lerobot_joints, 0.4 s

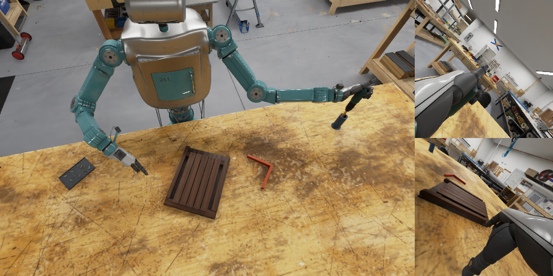R joints 26 47 -18 111 68 -60 -14, 501 -227 87, 8 21 -98, 74 65 20, 70, tips 15 -12 123, 15 102 125, 7 44 74. L joints 52 25 61 63 -64 -15 126, 473 844 259, 77 63 1, 63 -77 0, 0, tips 67 -95 80, 22 -48 83, 5 -46 83. Torso joints 254. Base. Camera 970 23 961, -54 8 -84, 19 98 -3
{"right_j1.pos": 26.3, "right_j2.pos": 46.7, "right_j3.pos": -18.0, "right_j4.pos": 110.5, "right_j5.pos": 68.1, "right_j6.pos": -60.5, "right_j7.pos": -13.7, "right_grip.pos": 73, "right_thumb_x.pos": 15.3, "right_thumb_y.pos": -12.1, "right_thumb_z.pos": 123.1, "right_index_x.pos": 15.1, "right_index_y.pos": 101.7, "right_index_z.pos": 125.0, "right_middle_x.pos": 6.6, "right_middle_y.pos": 43.9, "right_middle_z.pos": 74.2, "left_j1.pos": 52.2, "left_j2.pos": 24.7, "left_j3.pos": 61.2, "left_j4.pos": 62.7, "left_j5.pos": -63.7, "left_j6.pos": -15.2, "left_j7.pos": 126.2, "left_grip.pos": 0, "left_thumb_x.pos": 66.8, "left_thumb_y.pos": -94.8, "left_thumb_z.pos": 80.0, "left_index_x.pos": 21.8, "left_index_y.pos": -48.4, "left_index_z.pos": 83.0, "left_middle_x.pos": 4.8, "left_middle_y.pos": -46.3, "left_middle_z.pos": 82.8, "t1.pos": 254.2, "forward.pos": 0.0, "left.pos": 0.0, "turn_left.pos": 0.0}

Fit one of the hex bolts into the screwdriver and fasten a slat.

{"right_j1.pos": 26.3, "right_j2.pos": 46.8, "right_j3.pos": -18.0, "right_j4.pos": 110.5, "right_j5.pos": 68.2, "right_j6.pos": -60.5, "right_j7.pos": -13.8, "right_grip.pos": 73, "right_thumb_x.pos": 14.7, "right_thumb_y.pos": -12.4, "right_thumb_z.pos": 122.5, "right_index_x.pos": 15.8, "right_index_y.pos": 105.2, "right_index_z.pos": 123.7, "right_middle_x.pos": 6.6, "right_middle_y.pos": 43.9, "right_middle_z.pos": 74.3, "left_j1.pos": 53.2, "left_j2.pos": 28.2, "left_j3.pos": 54.0, "left_j4.pos": 67.6, "left_j5.pos": -49.0, "left_j6.pos": -24.8, "left_j7.pos": 114.3, "left_grip.pos": 0, "left_thumb_x.pos": 64.5, "left_thumb_y.pos": -96.1, "left_thumb_z.pos": 80.1, "left_index_x.pos": 21.8, "left_index_y.pos": -45.5, "left_index_z.pos": 75.5, "left_middle_x.pos": 4.8, "left_middle_y.pos": -43.6, "left_middle_z.pos": 73.8, "t1.pos": 254.2, "forward.pos": 0.0, "left.pos": 0.0, "turn_left.pos": 0.0}
